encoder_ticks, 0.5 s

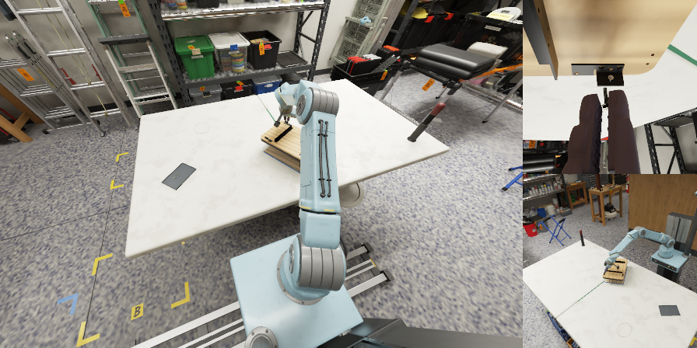R joints 25 56 17 63 -50 49 32, 752 -254 140, 34 -29 -90, 65 76 0, 7. Torso joints 480. Base. Camera 11 159 701, 59 -21 -78, -34 -94 0
2336,2687,2241,2767,1482,2608,2416,7,480,0,0,2048

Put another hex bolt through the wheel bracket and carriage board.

2337,2691,2238,2772,1482,2596,2424,8,480,0,0,2048
